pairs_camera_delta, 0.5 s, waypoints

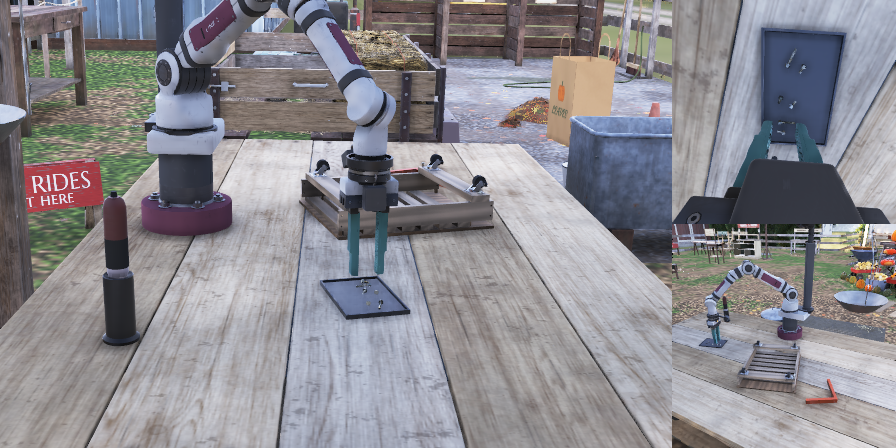R 47 65 1340, -2 96 28, -97 5 -23, 28. Camera 475, 2 -96 -28

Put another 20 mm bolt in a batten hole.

position x=-4 y=+21 z=+6
